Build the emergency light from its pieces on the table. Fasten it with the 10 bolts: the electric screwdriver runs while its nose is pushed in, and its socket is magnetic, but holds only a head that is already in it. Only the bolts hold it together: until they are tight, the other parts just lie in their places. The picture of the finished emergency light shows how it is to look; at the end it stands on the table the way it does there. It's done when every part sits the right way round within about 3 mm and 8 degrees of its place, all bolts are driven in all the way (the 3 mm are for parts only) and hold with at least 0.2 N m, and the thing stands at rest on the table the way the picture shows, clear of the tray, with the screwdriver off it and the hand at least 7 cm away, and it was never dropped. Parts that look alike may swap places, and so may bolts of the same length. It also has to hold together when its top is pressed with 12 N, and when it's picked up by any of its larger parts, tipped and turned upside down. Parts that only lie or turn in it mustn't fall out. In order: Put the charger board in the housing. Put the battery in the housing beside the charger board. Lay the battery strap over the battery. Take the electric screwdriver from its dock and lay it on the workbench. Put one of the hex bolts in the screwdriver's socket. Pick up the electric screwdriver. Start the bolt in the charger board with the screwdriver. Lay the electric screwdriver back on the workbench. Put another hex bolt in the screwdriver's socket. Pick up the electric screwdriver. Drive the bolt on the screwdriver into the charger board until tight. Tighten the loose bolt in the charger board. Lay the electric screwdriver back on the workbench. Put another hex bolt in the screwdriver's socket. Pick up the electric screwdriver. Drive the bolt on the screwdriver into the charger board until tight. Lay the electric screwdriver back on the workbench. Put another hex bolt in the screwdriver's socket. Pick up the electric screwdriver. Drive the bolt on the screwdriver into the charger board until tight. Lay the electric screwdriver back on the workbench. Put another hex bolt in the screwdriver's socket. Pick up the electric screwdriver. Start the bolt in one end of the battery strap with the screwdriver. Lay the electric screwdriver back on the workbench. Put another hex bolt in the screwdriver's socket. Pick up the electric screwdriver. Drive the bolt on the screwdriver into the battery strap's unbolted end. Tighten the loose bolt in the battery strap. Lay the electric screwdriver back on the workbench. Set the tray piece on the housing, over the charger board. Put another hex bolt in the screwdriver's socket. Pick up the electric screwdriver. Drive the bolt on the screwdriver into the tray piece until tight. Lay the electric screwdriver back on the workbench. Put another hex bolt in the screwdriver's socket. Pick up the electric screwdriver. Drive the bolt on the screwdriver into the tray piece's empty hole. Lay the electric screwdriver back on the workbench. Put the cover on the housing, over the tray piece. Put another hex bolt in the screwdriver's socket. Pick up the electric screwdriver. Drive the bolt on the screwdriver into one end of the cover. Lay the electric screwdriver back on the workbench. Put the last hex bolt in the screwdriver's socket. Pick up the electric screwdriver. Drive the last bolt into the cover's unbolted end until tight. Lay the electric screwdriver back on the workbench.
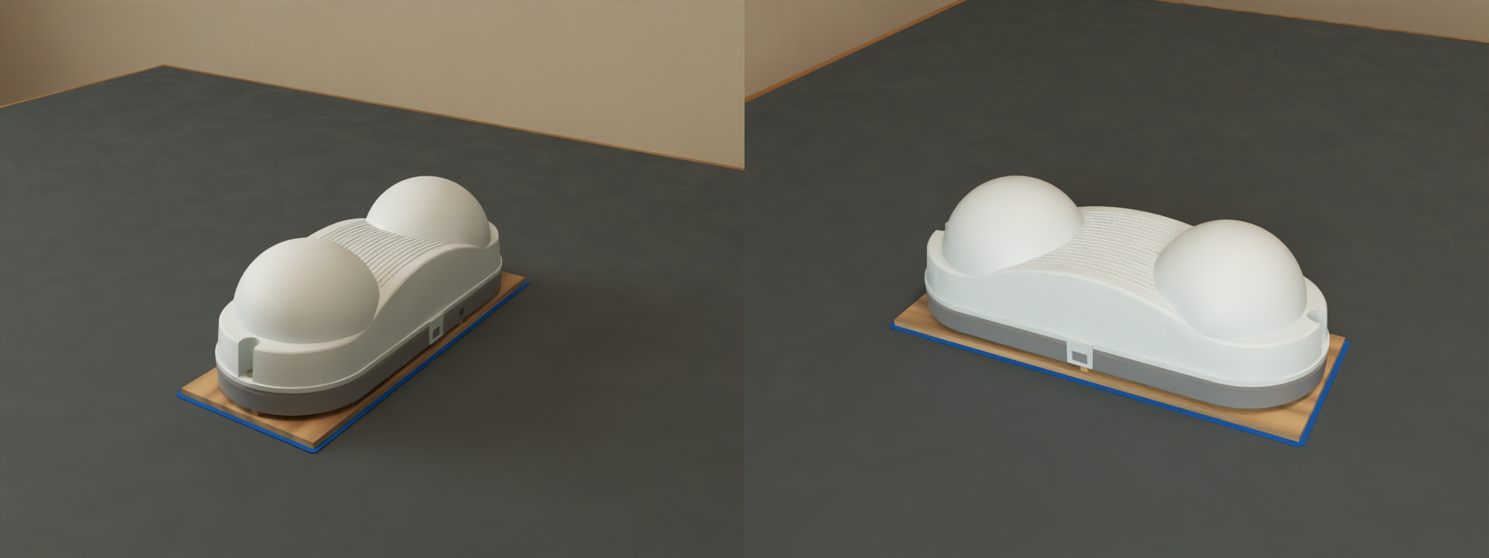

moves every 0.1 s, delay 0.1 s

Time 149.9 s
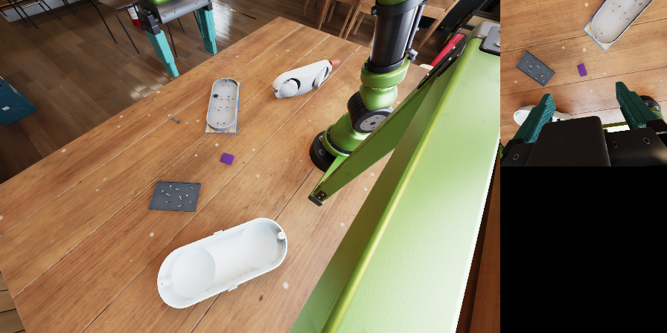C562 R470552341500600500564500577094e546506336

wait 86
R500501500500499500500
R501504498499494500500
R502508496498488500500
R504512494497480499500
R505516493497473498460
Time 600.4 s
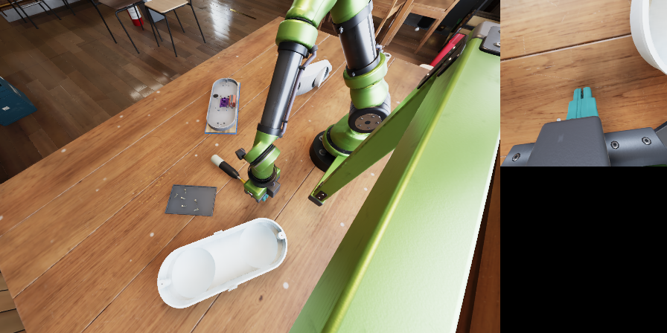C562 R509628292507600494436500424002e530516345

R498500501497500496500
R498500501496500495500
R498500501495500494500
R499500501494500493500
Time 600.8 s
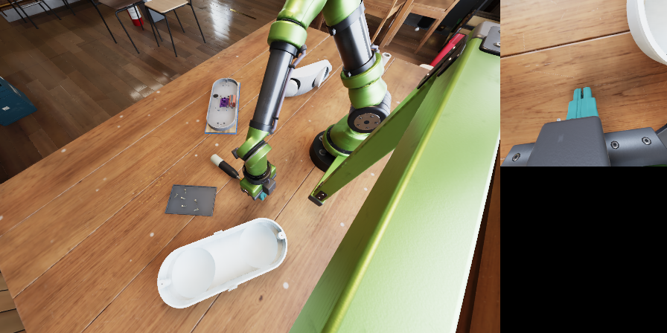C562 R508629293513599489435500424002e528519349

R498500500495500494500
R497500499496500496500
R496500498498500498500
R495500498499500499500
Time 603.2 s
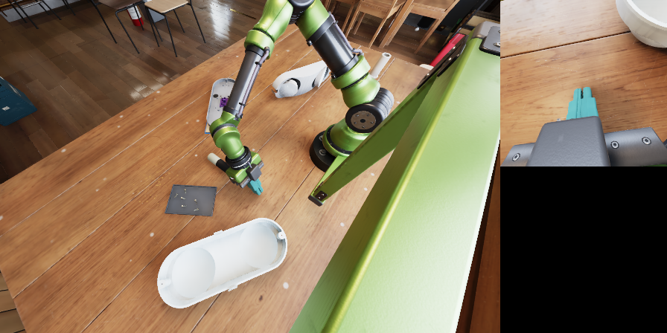C562 R506628296538587469436500423002e522533367

R503498498
hold
hold
hold
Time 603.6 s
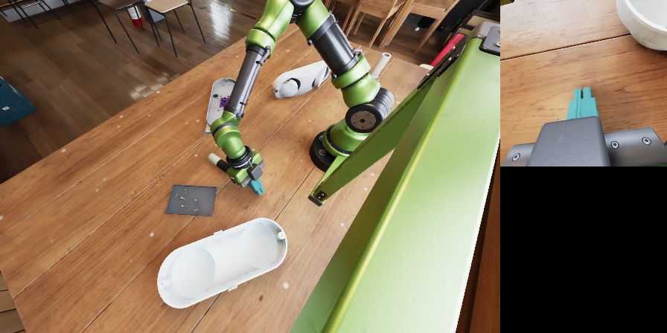C562 R507627296538587468436500423002e522533367

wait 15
R500499500500500499518
hold
hold
hold
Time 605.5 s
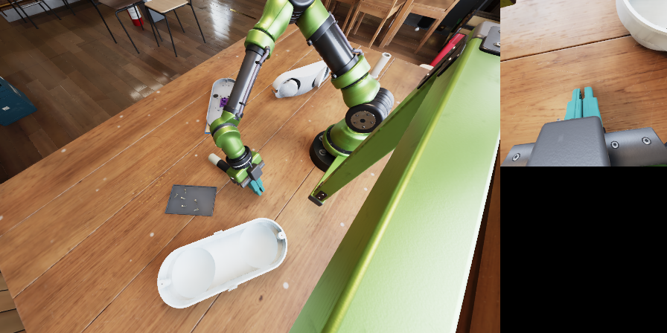C562 R507627296539586468436501423013e522533367

hold
hold
hold
hold
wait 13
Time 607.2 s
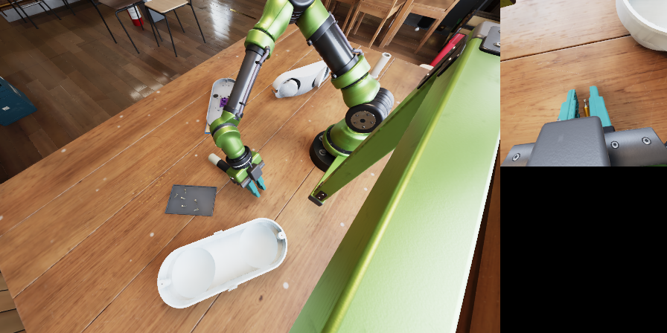C562 R507627296539586468436500423020e522533367

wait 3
R499499500
R498495502
R496490504500501500500
R494486506
R492483507503503498500
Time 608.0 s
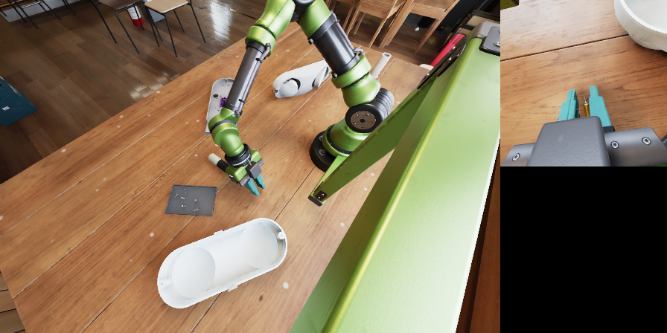C562 R506624297539586468435500424020e523532367

R490480509506507495500
R489481509509511492500
R490484509513516489500
R491488509516520487530
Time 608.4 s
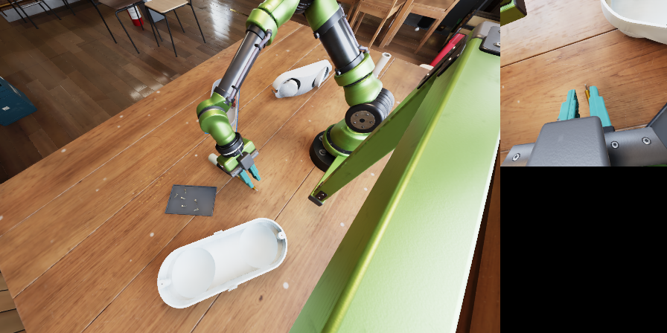C562 R502616300541586471428511431020e526528365

R491491509517522486500
R491492509518522486500
R490493510518522486500
R490495510518522485500
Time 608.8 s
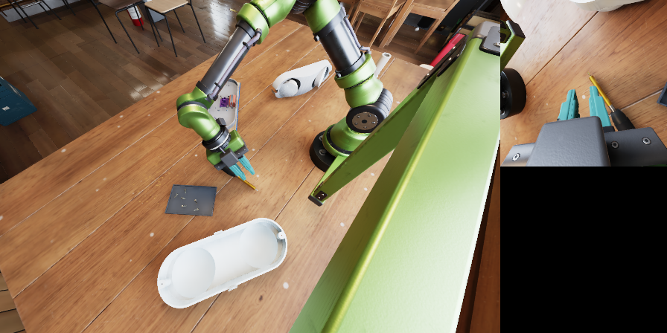C562 R498611304551583478416542464020e523527358

R491496509518522485500
R491496509518522485500
R490496509518522486500
R491498508518522486500
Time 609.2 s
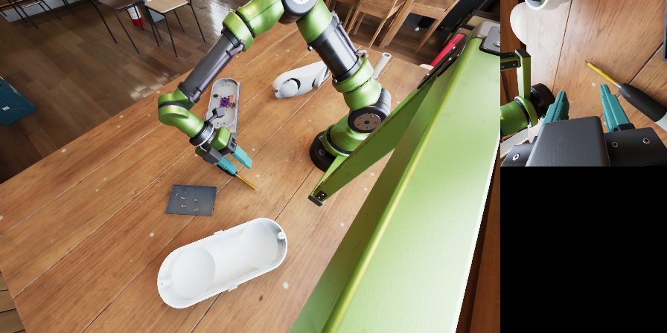C562 R493609309562576480424565508050e518530353

R491500508518522485500
R491501508518522485500
R490502508518522486500
R489503507518522486500
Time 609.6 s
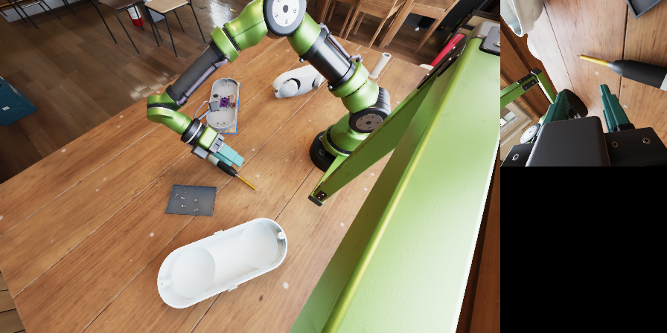C562 R489609312572566477450571550050e513535350

R490504507518522485500
R490505507518522485500
R490506507517522486500
R490507506517522486500
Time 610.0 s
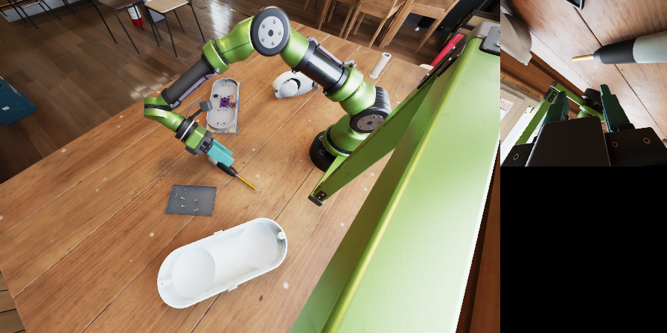C562 R484610316576556469488560579050e508543348

R489508506518522486500
R489510506518522486500
R489513506518522486500
R489514506517521487500
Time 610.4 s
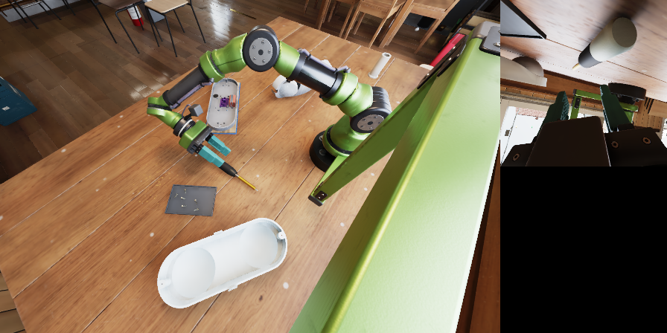C562 R480614319575550457528534590050e505550348

R490513506515519488500
R491512505512515490500
R494509503508510493500
R497506502504506497500
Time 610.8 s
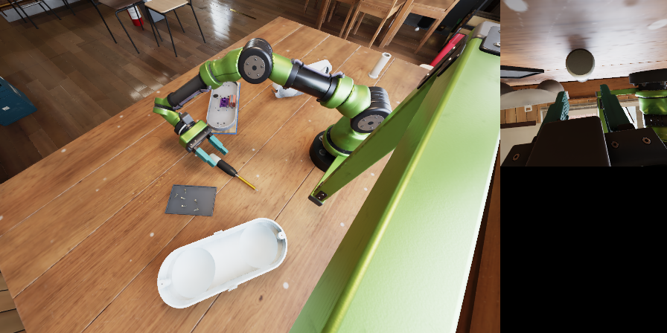C562 R475620321571547447557505582050e503556348

R498503501502503499500
hold
hold
hold
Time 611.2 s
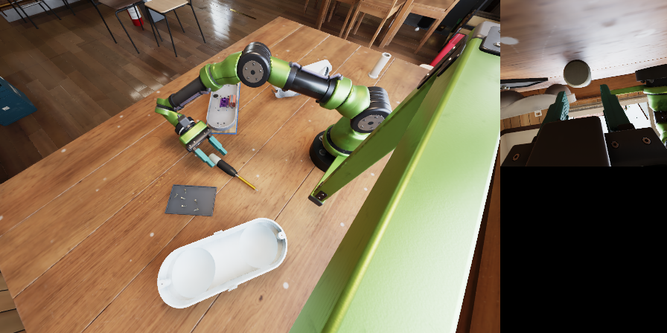C562 R474621321569547445562500579050e503558348

hold
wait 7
R501501499
R503503498
R506507496
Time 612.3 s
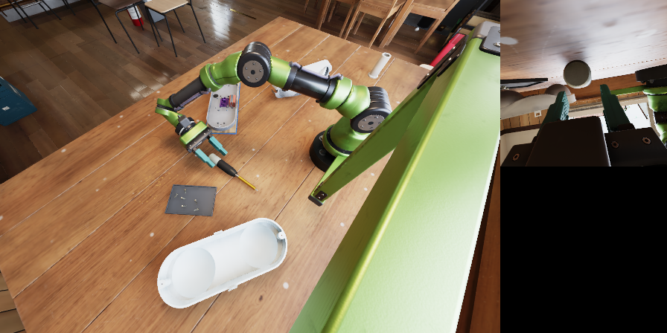C562 R474622321569547445562500579050e503557348

R509511494
R511512492
R511511492500499500500
R510510493
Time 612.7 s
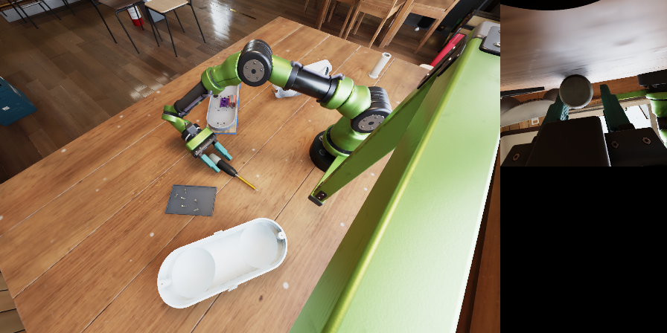C562 R479626318570547446562500579050e503556346

R507507495
R504504497
hold
hold
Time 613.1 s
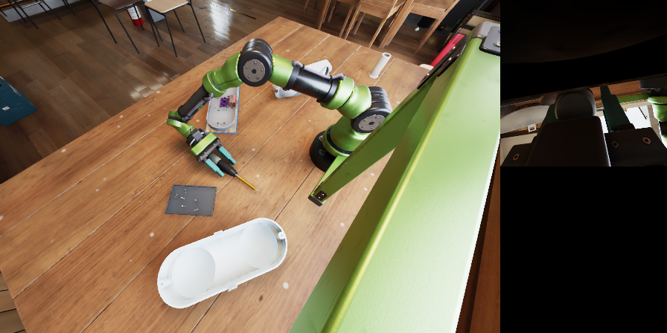C562 R481629316570547446561500579050e503555345

R500500499500500500460
R500500499500500500460
R500500500500500500460
R500500500500500500460
R500500500500500500490
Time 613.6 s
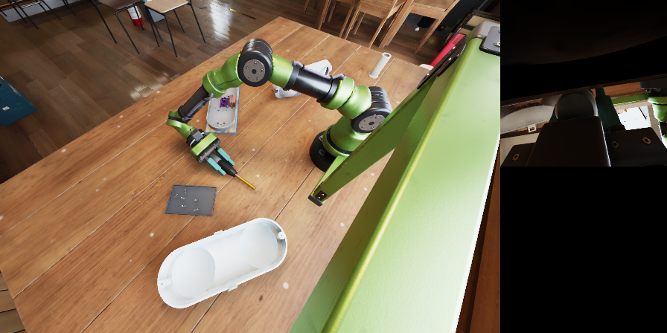C562 R481629316570547446561500579034e503555345

R500500500500500500490
R500500500500500500490
hold
hold
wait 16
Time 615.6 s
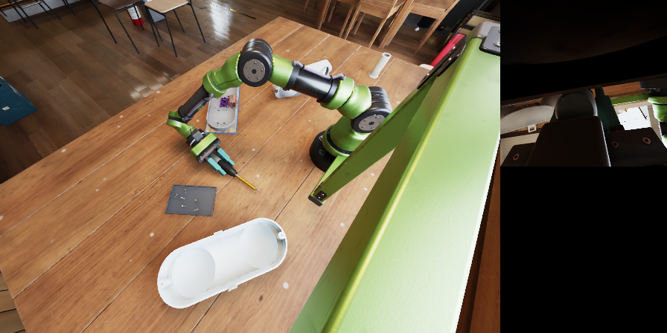C562 R481629316570547446561500579034e503555345

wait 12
R500499500
R500495500
R500489500
R499482501
R499478503502501501500
R498475507504503502500
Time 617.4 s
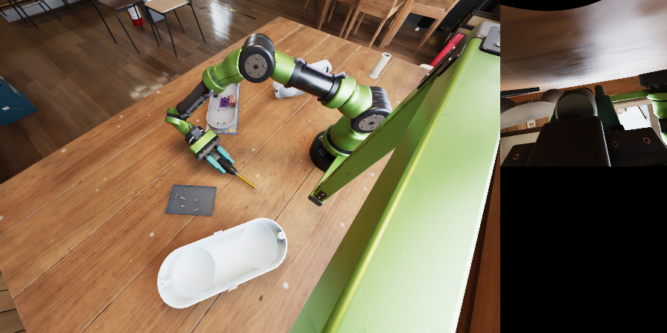C562 R481625316570547446561500579034e504552345

R496474512507504503500
R495474518512506504500
R494475523515508505500
R493477527517510506500
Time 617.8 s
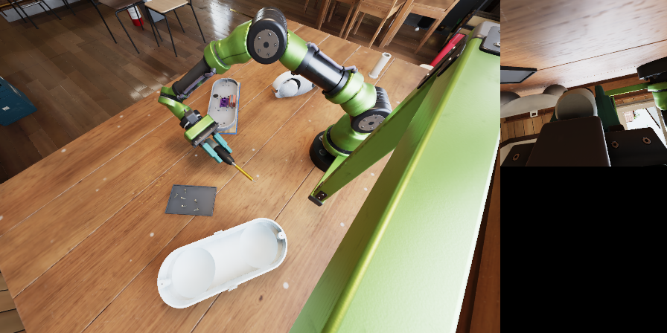C562 R480614322564557448566494574034e509540345

R492478529518510507500
R492479530519510507500
R492481531519511507500
R491482531519511507500
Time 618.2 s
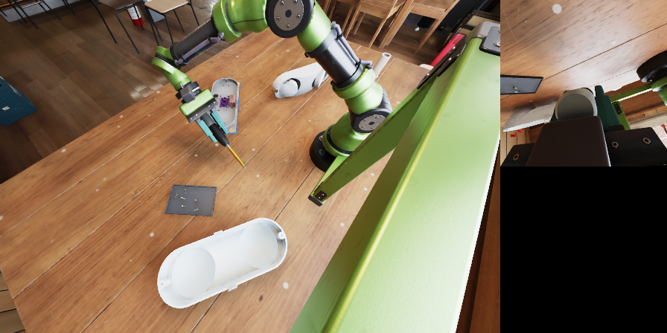C562 R476604334549576457578483560034e517528343

R491483531519510507500
R492484532519510507500
R493486533519510508500
R493488533520510508500
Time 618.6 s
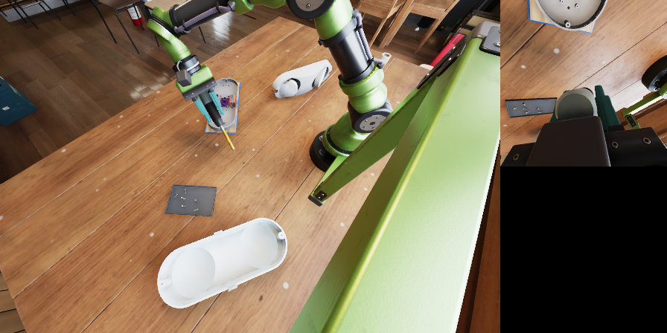C562 R473596349534591475589477540034e524521341

R493489533520511507500
R493489533519511507500
R493490533519510507500
R493493534519510507500
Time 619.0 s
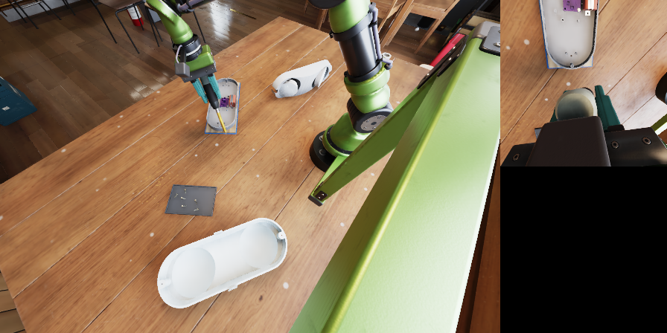C562 R470591363521598500596480517034e529517338

R493494534519511508500
R493495533519510508500
R494497531518510507500
R496500527516509506500
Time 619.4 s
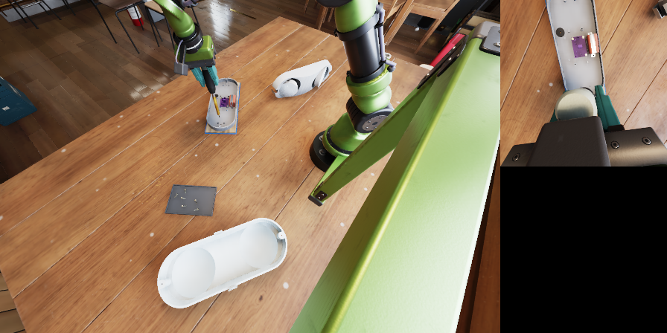C562 R466589379511596526599489497034e530516335

R496501522513507505500
R497501516509505503500
R499501509506503502500
R500500504
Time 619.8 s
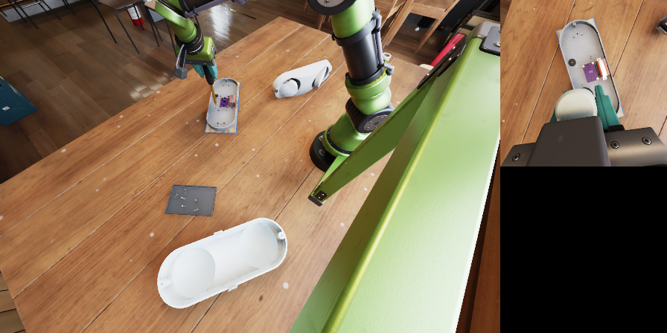C562 R465589389508590543599499484034e528517332

hold
hold
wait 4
R500500500
hold
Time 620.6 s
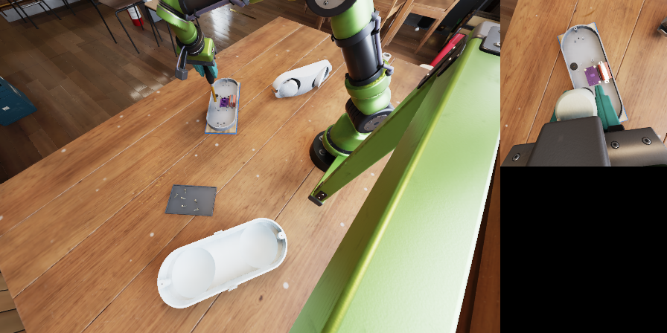C562 R465589390508589545599500483034e528517332

hold
hold
hold
hold
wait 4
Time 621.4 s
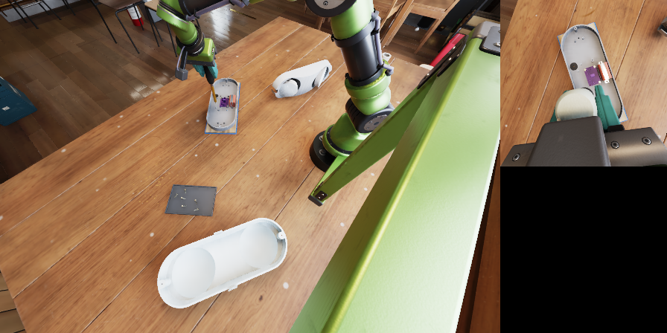C562 R465590390508589545599500483034e528517332

hold
hold
hold
hold
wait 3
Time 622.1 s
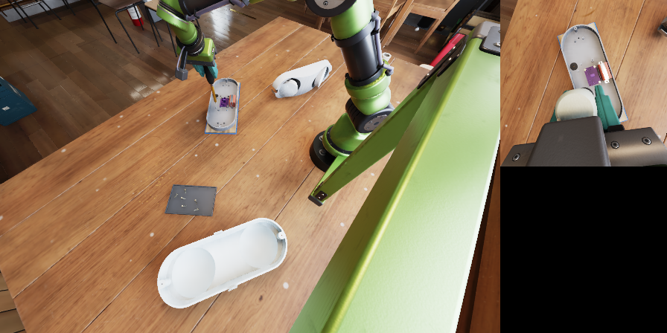C562 R465590390508589545599500483034e528517332

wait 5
R501500501
R502500503
R505501506
R507503508
R506506507
